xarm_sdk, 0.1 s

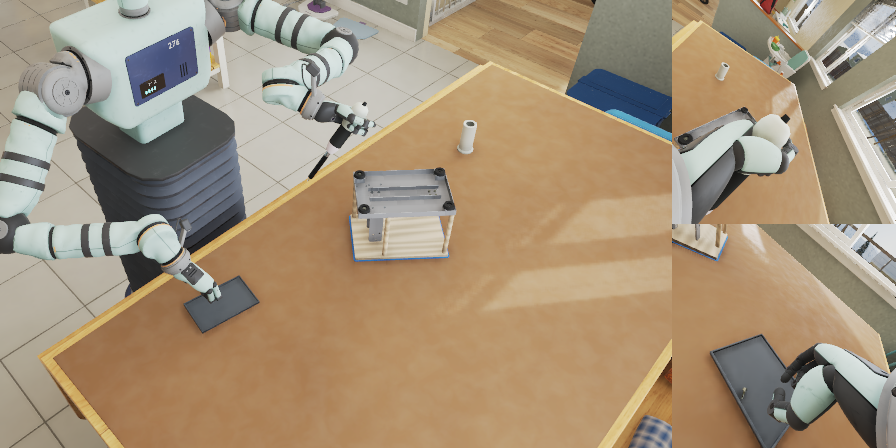R 416 -223 804, -14 16 -98, 99 7 -13, 4, tips 14 28 90, 15 51 92, 6 37 62. L 602 102 1158, 96 -22 -14, -13 -87 47, 0, tips 30 -55 85, 16 -30 60, 5 -29 59. Base. Camera 1162 -674 1892, -44 54 -72, 77 64 1
right.set_servo_cartesian([416.0, -223.2, 804.4, -172.5, -9.5, 93.1])
right.set_gripper_position(38)
right.move_thumb(14.4, 27.7, 90.5)
right.move_index(14.9, 51.4, 92.1)
right.move_middle(5.7, 36.5, 62.0)
left.set_servo_cartesian([601.7, 102.3, 1157.6, 106.5, -60.5, 62.5])
left.set_gripper_position(0)
left.move_thumb(30.4, -54.8, 85.4)
left.move_index(16.5, -29.8, 59.9)
left.move_middle(4.7, -28.7, 59.2)
base.move(0.0, 0.0, 0.0)

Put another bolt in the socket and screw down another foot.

right.set_servo_cartesian([413.8, -223.8, 804.0, -175.7, -4.8, 99.7])
right.set_gripper_position(35)
right.move_thumb(14.5, 27.9, 90.9)
right.move_index(14.9, 50.8, 91.5)
right.move_middle(5.7, 36.7, 61.7)
left.set_servo_cartesian([621.7, 151.1, 1156.9, 103.5, -67.0, 63.7])
left.move_thumb(28.2, -63.6, 79.5)
left.move_index(18.4, -37.6, 41.1)
left.move_middle(4.9, -39.7, 46.3)
base.move(0.0, 0.1, 0.0)
